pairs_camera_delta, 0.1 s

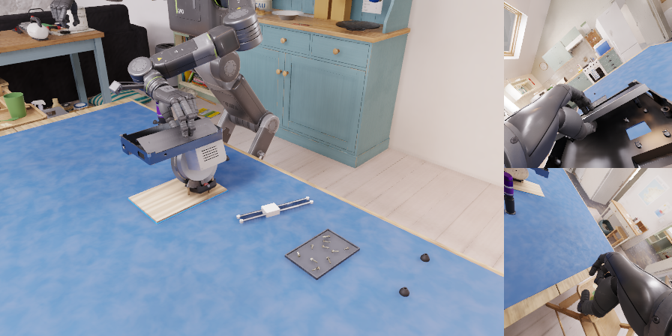R -690 -533 1564, 0 88 48, -18 48 -86, 19, tips 17 23 106, 17 71 108, 6 44 75, -10 41 66, -22 39 60. L -172 -87 1031, 35 93 5, -60 18 78, 20, tips 15 -29 125, 23 -64 125, 7 -63 125, -10 -41 66, -22 -39 59. Base. Camera 621, 0 -87 -49

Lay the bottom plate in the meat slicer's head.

R: position x=+0 y=+0 z=+0 grip=+1 thumb thumb_x=+0 thumb_y=+0 thumb_z=+0 index index_x=+0 index_y=+0 index_z=+0 middle middle_x=+0 middle_y=+0 middle_z=+0 little little_x=+0 little_y=+0 little_z=+0 | L: position x=+4 y=+1 z=+0 rotation rx=+0.0 ry=-0.9 rz=+0.1 grip=-3 thumb thumb_x=+0 thumb_y=-1 thumb_z=+0 index index_x=+1 index_y=+0 index_z=+0 middle middle_x=-1 middle_y=+3 middle_z=-1 ring ring_x=+0 ring_y=+0 ring_z=+0 little little_x=+0 little_y=+0 little_z=+0
